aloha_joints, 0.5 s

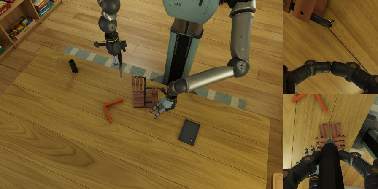R joints 124 43 -120 106 -75 26 -51, 510 -239 377, -5 9 -100, -94 -35 2, 22, tips 0 -22 144, 23 77 145, 0 17 145, -23 78 145. L joints 58 20 -85 79 -69 -29 94, 516 50 45, 9 -9 -99, -67 73 -12, 0, tips 0 9 128, 23 -87 141, 0 -6 129, -23 -80 144. Torso joints 835. Base. Camera 1106 123 1143, -50 -20 -85, -37 93 0
[1.015, 0.351, -1.482, 1.386, -1.204, -0.507, 1.635, 0.00, 0.000, 0.009, 0.128, 0.023, -0.087, 0.141, 0.000, -0.006, 0.129, -0.023, -0.080, 0.144, 2.160, 0.759, -2.097, 1.857, -1.304, 0.451, -0.883, 0.17, 0.000, -0.022, 0.144, 0.023, 0.077, 0.145, 0.000, 0.017, 0.145, -0.023, 0.078, 0.145, 0.835, 0.000, 0.000, 0.000]

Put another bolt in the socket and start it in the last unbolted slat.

[1.091, 0.382, -1.523, 1.415, -1.265, -0.426, 1.334, 0.00, 0.000, 0.006, 0.127, 0.023, -0.090, 0.139, 0.000, -0.003, 0.128, -0.023, -0.081, 0.144, 2.161, 0.759, -2.096, 1.858, -1.305, 0.452, -0.882, 0.05, 0.000, -0.002, 0.137, 0.023, 0.077, 0.145, 0.000, -0.013, 0.128, -0.023, 0.078, 0.145, 0.836, 0.000, 0.000, 0.000]
